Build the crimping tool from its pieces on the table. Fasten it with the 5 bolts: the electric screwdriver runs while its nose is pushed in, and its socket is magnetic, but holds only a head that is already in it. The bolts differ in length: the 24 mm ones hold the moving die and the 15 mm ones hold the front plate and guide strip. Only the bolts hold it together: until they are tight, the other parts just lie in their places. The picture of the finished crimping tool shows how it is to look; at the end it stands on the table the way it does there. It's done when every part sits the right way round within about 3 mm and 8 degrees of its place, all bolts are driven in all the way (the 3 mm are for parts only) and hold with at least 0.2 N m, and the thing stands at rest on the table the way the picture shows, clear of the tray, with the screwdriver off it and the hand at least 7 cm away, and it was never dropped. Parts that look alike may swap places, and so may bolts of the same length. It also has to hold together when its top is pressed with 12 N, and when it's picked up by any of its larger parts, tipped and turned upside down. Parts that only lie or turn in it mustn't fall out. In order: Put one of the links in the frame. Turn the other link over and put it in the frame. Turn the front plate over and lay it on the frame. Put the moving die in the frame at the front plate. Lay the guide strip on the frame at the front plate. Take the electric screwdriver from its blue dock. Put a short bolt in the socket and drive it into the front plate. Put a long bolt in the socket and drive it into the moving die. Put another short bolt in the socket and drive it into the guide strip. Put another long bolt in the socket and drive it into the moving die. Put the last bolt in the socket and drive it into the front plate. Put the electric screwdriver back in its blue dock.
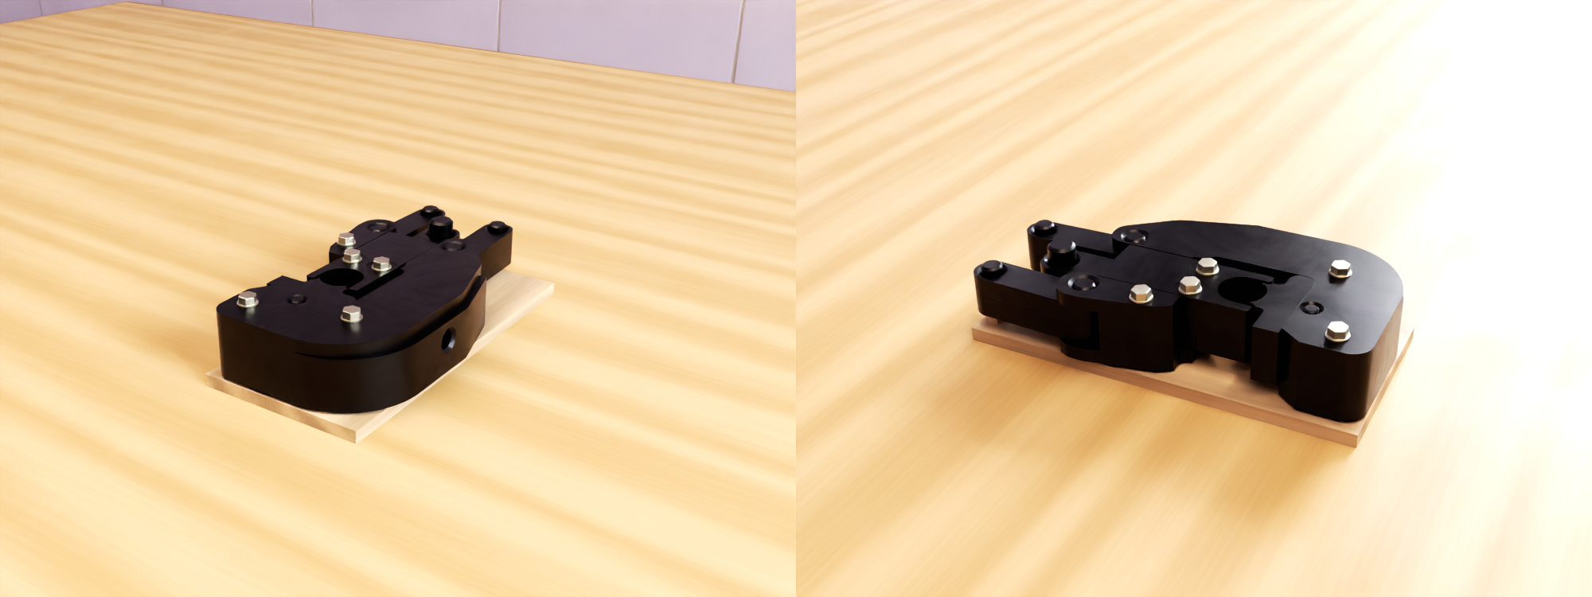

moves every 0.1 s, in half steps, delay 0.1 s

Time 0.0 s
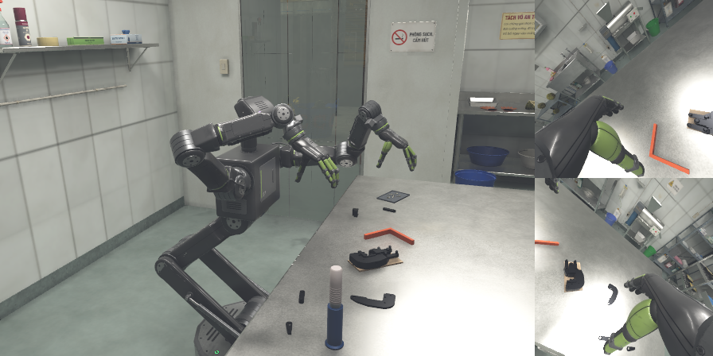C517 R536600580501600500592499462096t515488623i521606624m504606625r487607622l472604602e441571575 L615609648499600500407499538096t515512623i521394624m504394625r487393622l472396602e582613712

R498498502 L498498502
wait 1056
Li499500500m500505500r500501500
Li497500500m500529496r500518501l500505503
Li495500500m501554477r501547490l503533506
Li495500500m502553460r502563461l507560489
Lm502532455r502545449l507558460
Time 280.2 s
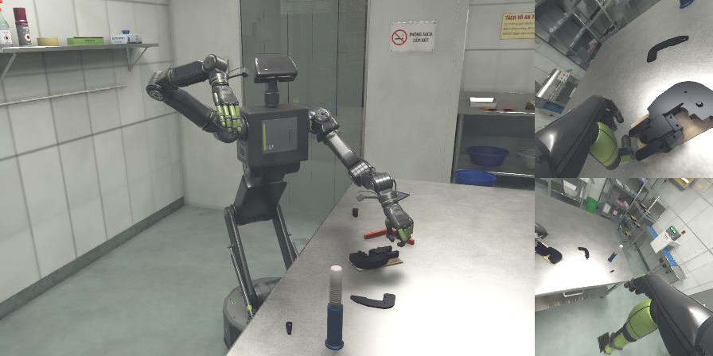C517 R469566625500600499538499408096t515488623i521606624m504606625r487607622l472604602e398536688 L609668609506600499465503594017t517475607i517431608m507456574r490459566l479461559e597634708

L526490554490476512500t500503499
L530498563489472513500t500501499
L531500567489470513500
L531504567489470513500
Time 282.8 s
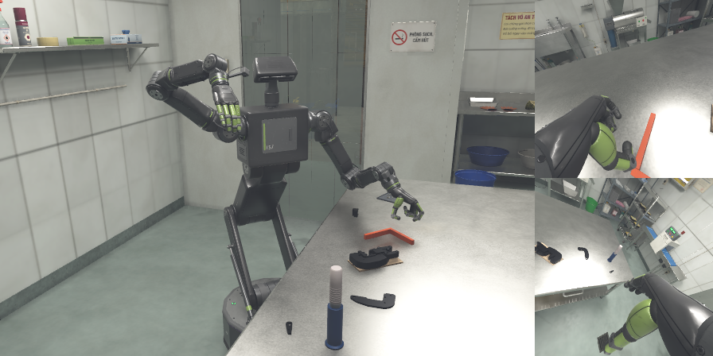C517 R469565623500600498538499408096t515488623i521606624m504606625r487607622l472604602e396536684 L632669656486590459405500532028t516482606i516423607m507456574r490459566l479461559e595653751

B528471500
B533466500
B537462500
B541458500
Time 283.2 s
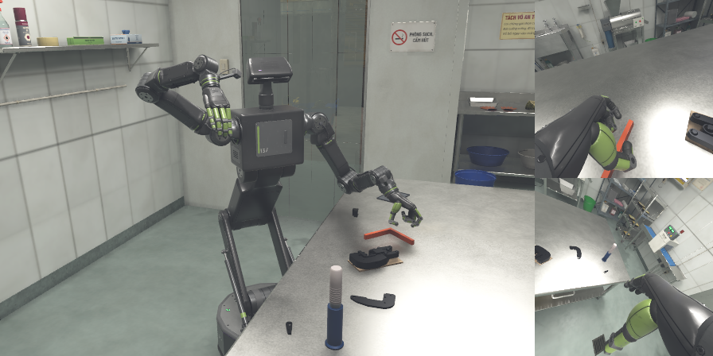C517 R462565608500600499538499408096t515488623i521606624m504606625r487607622l472604602e391536671 L625669642487590460405500532028t516482606i516423607m507456574r490459566l479461559e589653738

B544455501
B547452501
B548450500
B549450500
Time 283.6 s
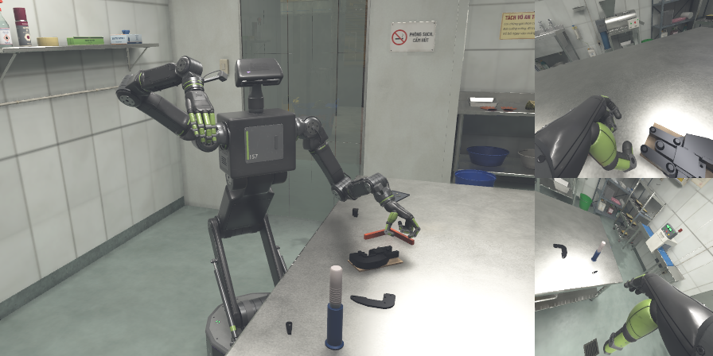C517 R452565583500600499539499408096t515488623i521606624m504606625r487607622l472604602e380536646 L615669617487590460405500532028t516482606i516423607m507456574r490459566l479461559e579653714

B548451500
B547452500
B545453500
B542456500
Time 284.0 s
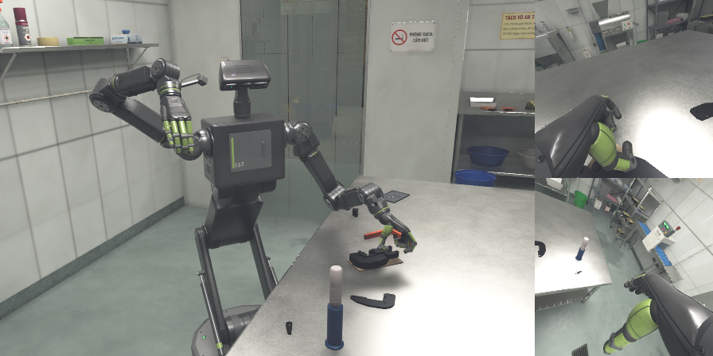C517 R439566552500600499539499408096t515488623i521606624m504606625r487607622l472604602e366536612 L602669586487591460405500532028t516482606i516423607m507456574r490459566l479461559e565653680

B539460500
B534465500
B529470501
B524476501
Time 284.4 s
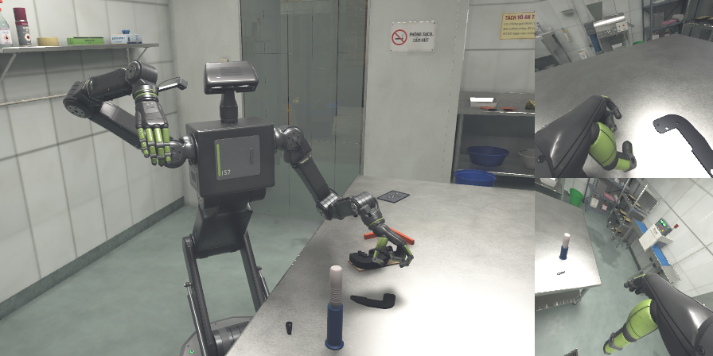C517 R430566530501600499539499408096t515488623i521606624m504606625r487607622l472604602e358536592 L592669564487591460405500532028t516482606i516423607m507456574r490459566l479461559e556653660

B518482500
B511489499
hold
hold
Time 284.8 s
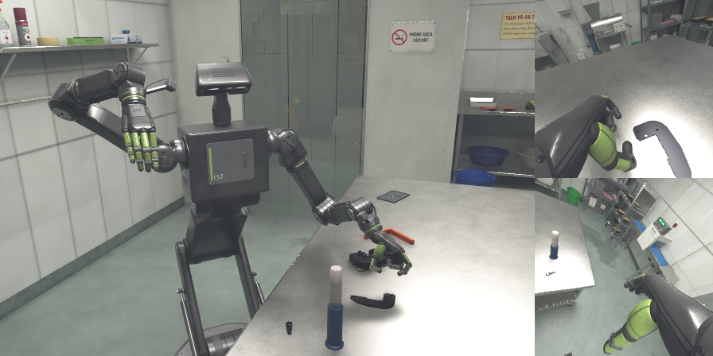C517 R426566521500600499539499408096t515488623i521606624m504606625r487607622l472604602e355536585 L589669555487591460405500532028t516482606i516423607m507456574r490459566l479461559e553653653

hold
hold
hold
hold
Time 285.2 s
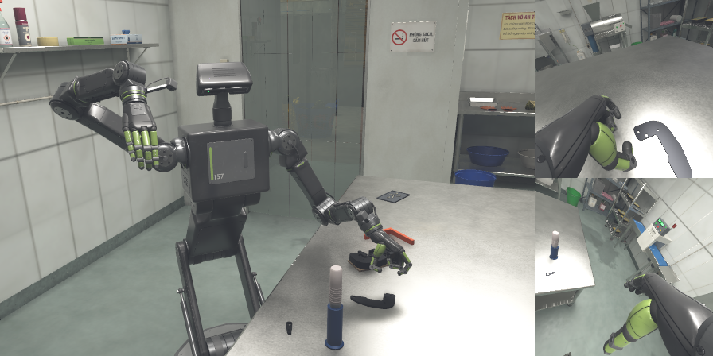C517 R427565522500600499539499408096t515488623i521606624m504606625r487607622l472604602e355536585 L589669556487590460405500532028t516482606i516423607m507456574r490459566l479461559e553653653

hold
hold
hold
hold
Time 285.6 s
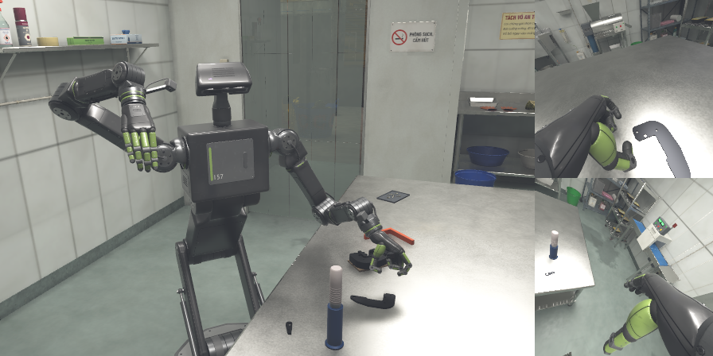C517 R426566522500600499539499408096t515488623i521606624m504606625r487607622l472604602e355536585 L589669556487591460405500532028t516482606i516423607m507456574r490459566l479461559e553653653

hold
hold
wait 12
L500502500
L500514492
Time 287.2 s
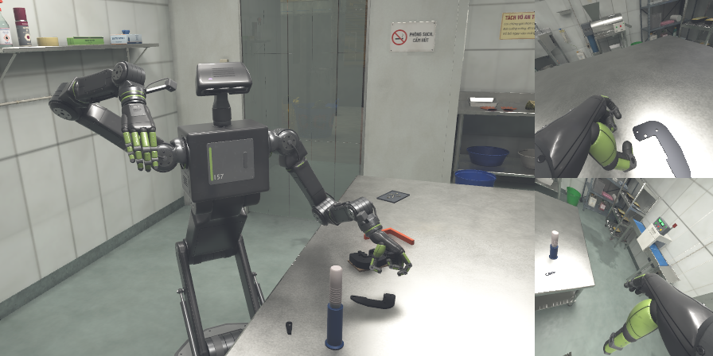C517 R426565522500600499539499408096t515488623i521606624m504606625r487607622l472604602e355536585 L589669556487591460405500532028t516482606i516423607m507456574r490459566l479461559e553653653

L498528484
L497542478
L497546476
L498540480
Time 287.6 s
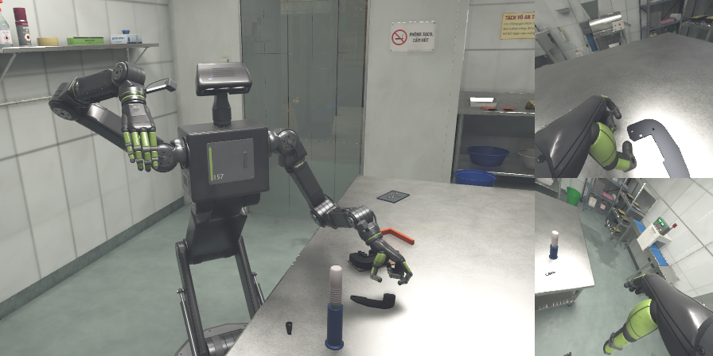C517 R426565522500600499539499408096t515488623i521606624m504606625r487607622l472604602e355536585 L589677551487591460405500532028t516482606i516423607m507456574r490459566l479461559e551655650

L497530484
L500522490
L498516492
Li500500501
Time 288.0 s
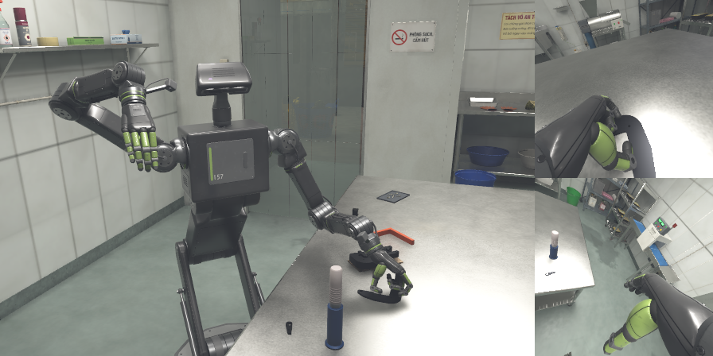C517 R426565522500600499539499408096t515488623i521606624m504606625r487607622l472604602e355536585 L589682549487590460405500532028t515482606i516423607m507456574r490459566l479461559e549656648

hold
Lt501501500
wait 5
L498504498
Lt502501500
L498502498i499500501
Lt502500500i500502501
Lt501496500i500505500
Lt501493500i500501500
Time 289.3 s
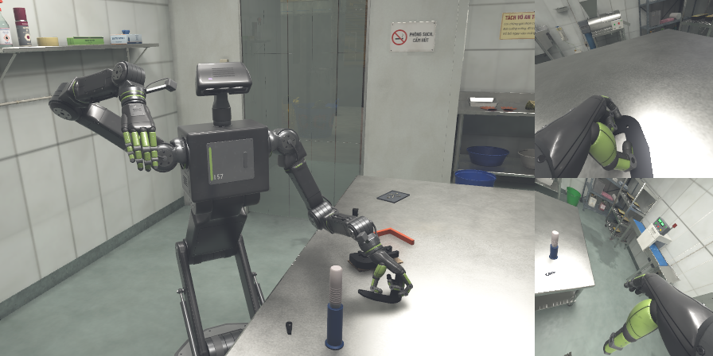C517 R426565522500600499539499408096t515488623i521606624m504606625r487607622l472604602e355536585 L589682548487591460405501532027t516482606i516424608m507456574r490459566l479461559e549656648

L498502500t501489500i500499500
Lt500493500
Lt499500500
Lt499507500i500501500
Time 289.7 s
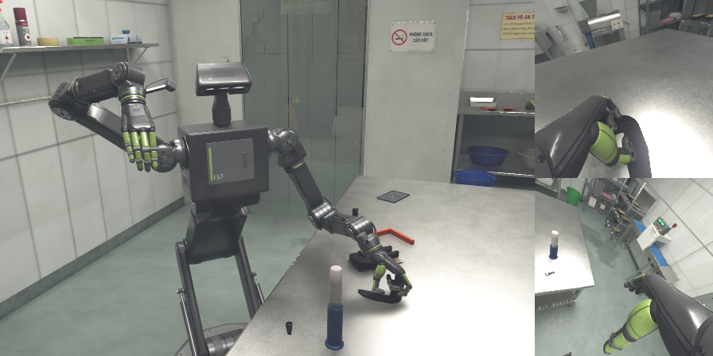C517 R426566522500600499539499408096t515488623i521606624m504606625r487607622l472604602e355536585 L588682548487590460405500532017t518473606i516425607m507456574r490459566l479461559e549656648

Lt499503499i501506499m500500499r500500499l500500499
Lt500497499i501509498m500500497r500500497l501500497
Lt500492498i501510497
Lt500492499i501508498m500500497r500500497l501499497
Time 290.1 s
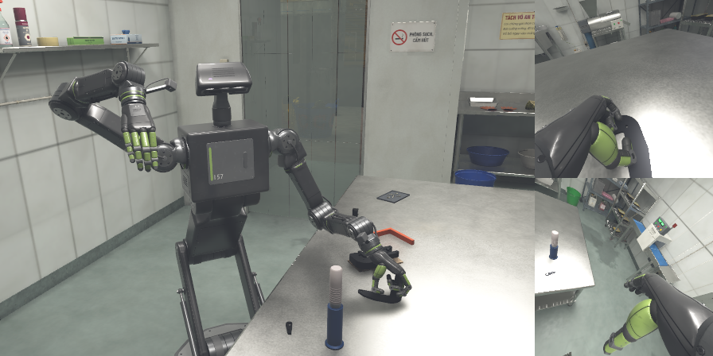C517 R426565522500600499539499408096t515488623i521606624m504606625r487607622l472604602e355536585 L588683548487591460405500532016t517475605i517432606m507456572r490459564l479461558e549656648

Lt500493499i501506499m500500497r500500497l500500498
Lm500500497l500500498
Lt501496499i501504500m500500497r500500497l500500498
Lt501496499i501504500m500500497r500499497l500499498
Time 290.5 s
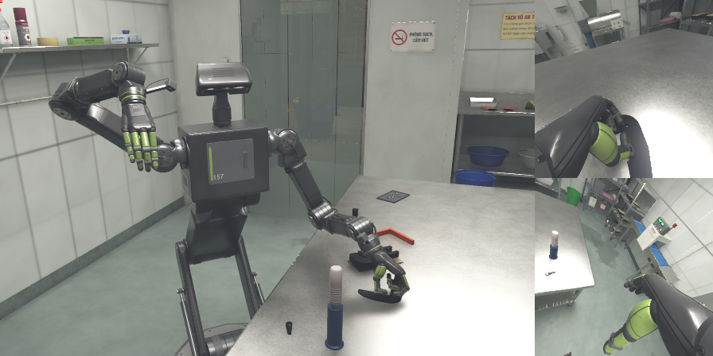C517 R426565522500600499539499408096t515488623i521606624m504606625r487607622l472604602e355536585 L588683548487591460405500532004t517466604i519439604m507456568r490460561l479461555e549656648

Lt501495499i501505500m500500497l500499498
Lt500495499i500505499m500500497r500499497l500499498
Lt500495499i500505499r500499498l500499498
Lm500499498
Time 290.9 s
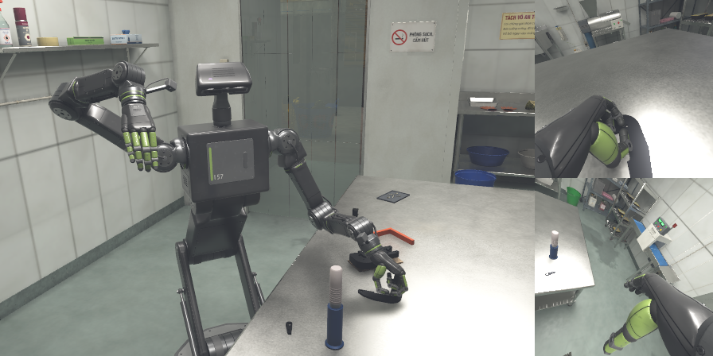C517 R426565522500600499539499408096t515488623i521606624m504606625r487607622l472604602e355536585 L588683548487591460405500532000t518461603i519445604m507456564r490458557l479459552e549656648

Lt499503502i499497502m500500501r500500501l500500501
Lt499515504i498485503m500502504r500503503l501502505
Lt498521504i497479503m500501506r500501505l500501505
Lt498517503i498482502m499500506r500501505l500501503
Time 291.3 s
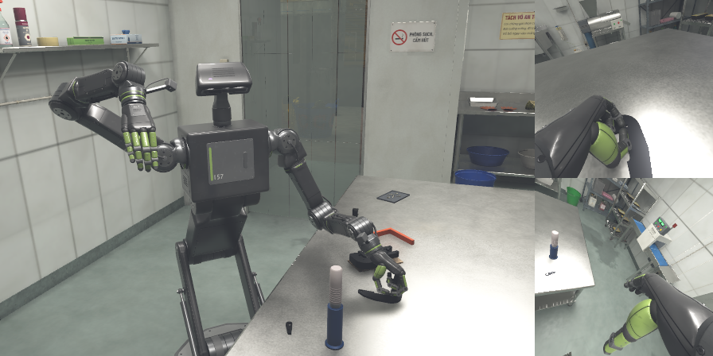C517 R426565522500600499539499408096t515488623i521606624m504606625r487607622l472604602e355536585 L588683548487591460405500532005t517467605i518438606m507457566r490460559l479460554e549656648

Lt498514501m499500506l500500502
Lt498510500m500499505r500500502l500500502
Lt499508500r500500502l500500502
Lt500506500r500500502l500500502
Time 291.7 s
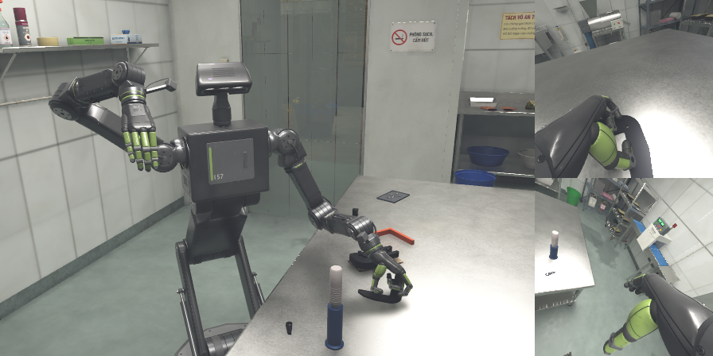C517 R426565522500600499539499408096t515488623i521606624m504606625r487607622l472604602e355536585 L589682548487591460405500532028t515483607i517424608m506457573r490460563l479460557e549656648

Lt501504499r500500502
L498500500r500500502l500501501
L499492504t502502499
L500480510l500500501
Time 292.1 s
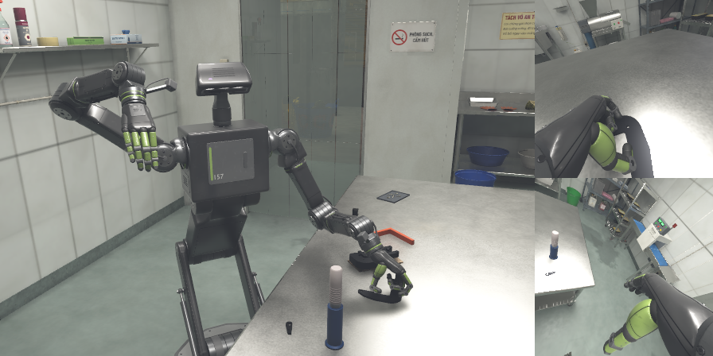C517 R426566522500600499539499408096t515488623i521606624m504606625r487607622l472604602e355536585 L589682549486591460405500532031t515485607i517424608m507456574r490460566l478461559e549656648

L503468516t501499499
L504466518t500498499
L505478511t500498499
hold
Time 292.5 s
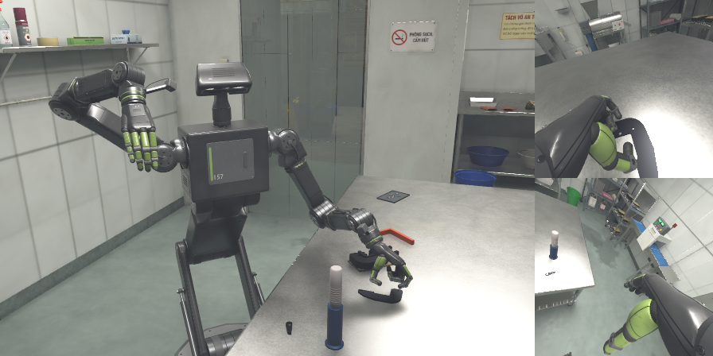C517 R426565522500600499539499408096t515488623i521606624m504606625r487607622l472604602e355536585 L589676551487591460405500532029t516484607i517424608m507456574r490460566l478461560e550655650

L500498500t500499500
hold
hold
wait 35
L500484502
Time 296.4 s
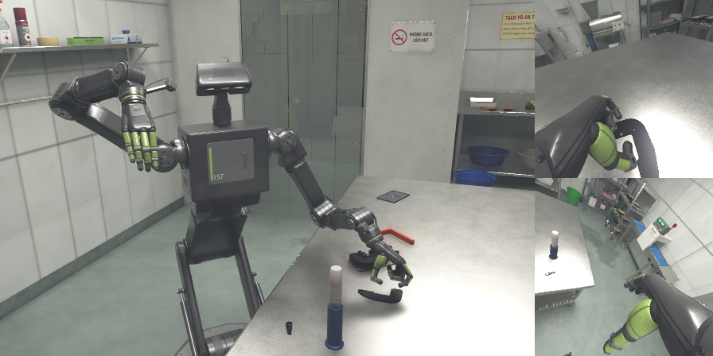C517 R426565522500600499539499408096t515488623i521606624m504606625r487607622l472604602e355536585 L589676551487591460405500532028t516483607i517424608m507456574r490460566l478461560e551655650

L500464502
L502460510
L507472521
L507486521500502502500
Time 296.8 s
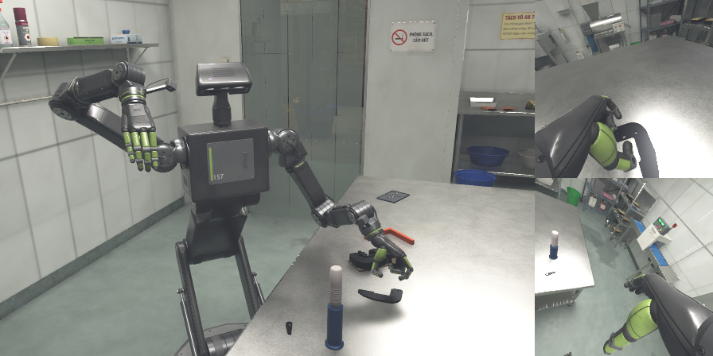C517 R426566522500600499539499408096t515488623i521606624m504606625r487607622l472604602e355536585 L590669553487591460405500532028t516483607i517424608m507456574r490460566l479461560e553654650

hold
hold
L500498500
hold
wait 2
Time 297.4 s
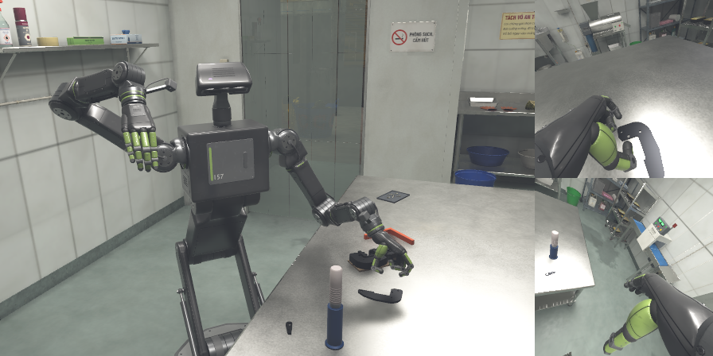C517 R426565522500600499539499408096t515488623i521606624m504606625r487607622l472604602e355536585 L590669555486590460405499533028t516483607i517424608m507456574r490460566l479461560e553653651

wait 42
L500490502
L502474502
L513458495
L530446487
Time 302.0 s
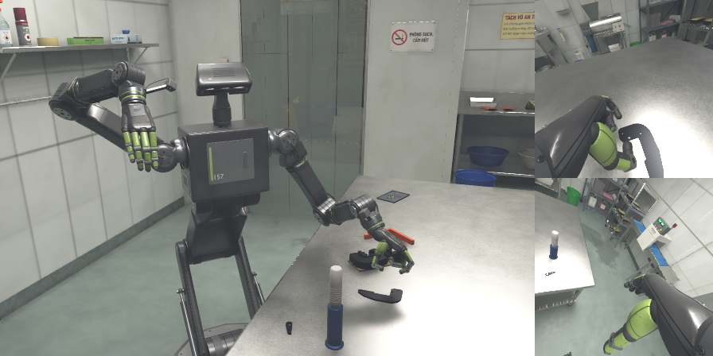C517 R426565522500600499539499408096t515488623i521606624m504606625r487607622l472604602e355536585 L591664554486590460405500533028t516483607i517424608m507456574r490460566l479461560e555652649

L547446481
L561456478
L561470478
L549482483
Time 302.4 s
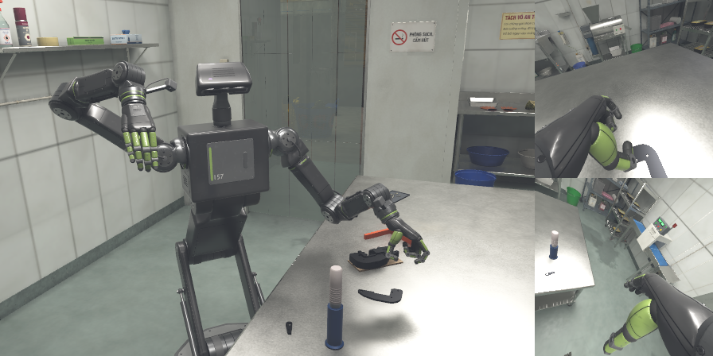C517 R427566522500600499539499408096t515488623i521606624m504606625r487607622l472604602e355536585 L603655550485590460406499533028t516483607i517424608m507456574r490460566l479461560e562646642

L530492489
L511496495
hold
hold
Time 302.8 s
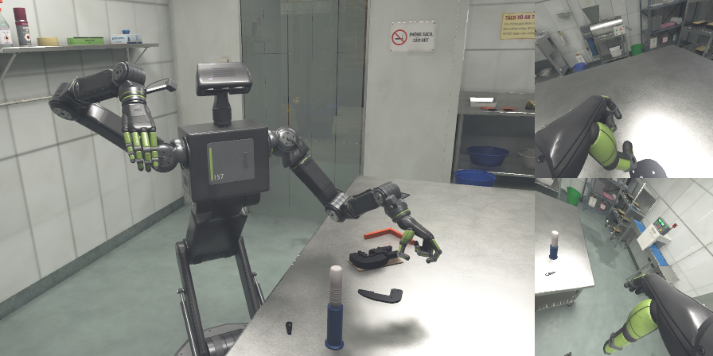C517 R427566522500600499539499408096t515488623i521606624m504606625r487607622l472604602e355536585 L607654548485590460406499533028t516483607i517424608m507456574r490460566l479461560e564644639

hold
L500498502
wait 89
L498500502
L494506510
L488516519500502500500
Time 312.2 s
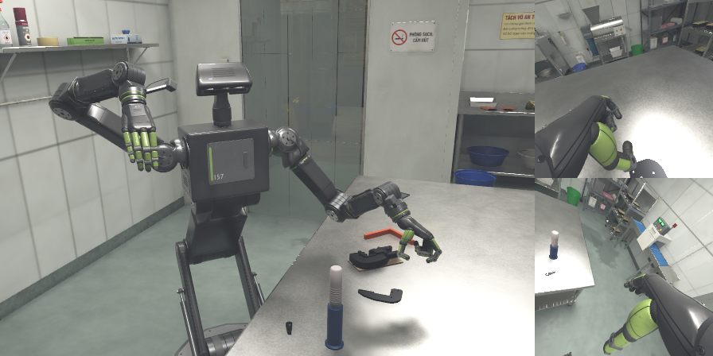C517 R427566522500600499539499408096t515488623i521606624m504606625r487607622l472604602e355536585 L607654548486590460405499533028t516483607i517424608m507456574r490460566l479461560e564645640

L480532531500504500500
L474542541498506500500e484520559
L475546543498506500500
L477544542500504500500
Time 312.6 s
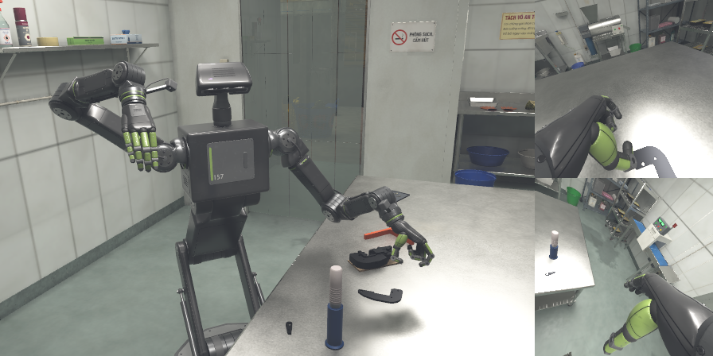C517 R427566522500600499539499408096t515488623i521606624m504606625r487607622l472604602e355536585 L602662555484590460407500536028t516483607i517424608m507456574r490460566l479461560e560649651

L480534531500504500500
L486522521
L492510512500502500500
L497504505
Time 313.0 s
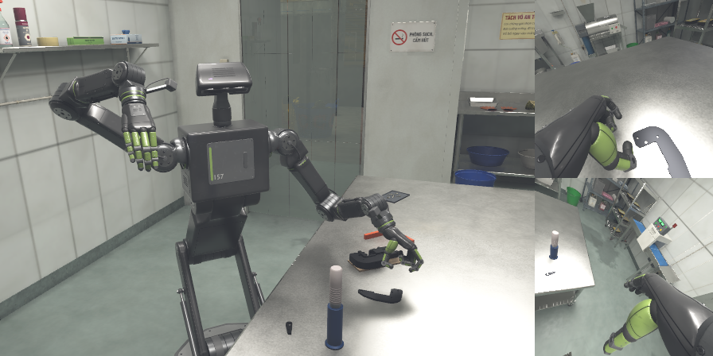C517 R426565522500600499539499408096t515488623i521606624m504606625r487607622l472604602e355536585 L599669561484590460407500538028t516483607i517424608m507456574r490460566l479461560e557651658

hold
hold
hold
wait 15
L498504498
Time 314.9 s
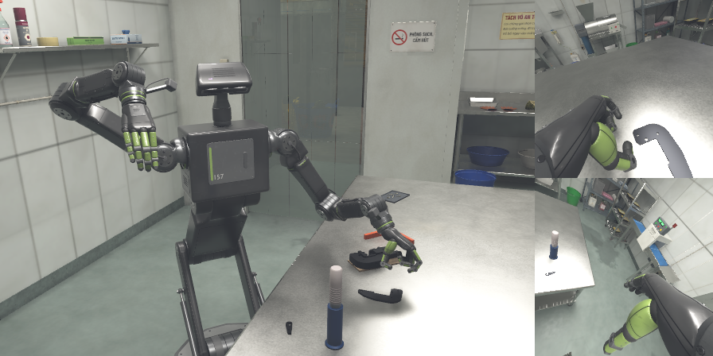C517 R427565522500600499539499408096t515488623i521606624m504606625r487607622l472604602e355536585 L598669561483590460408500538028t516483607i517424608m507456574r490460566l479461560e557651658

L495516495
L492530490
L488544484
L488548482
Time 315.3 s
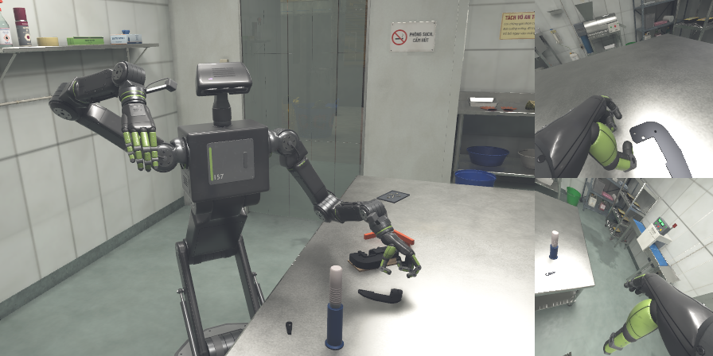C517 R427565522500600499539499408096t515488623i521606624m504606625r487607622l472604602e355536585 L597675559483590460408500538028t516483607i517424608m507456574r490460566l479461560e554653656

L491538486
L493526489
L498518490
L498512492
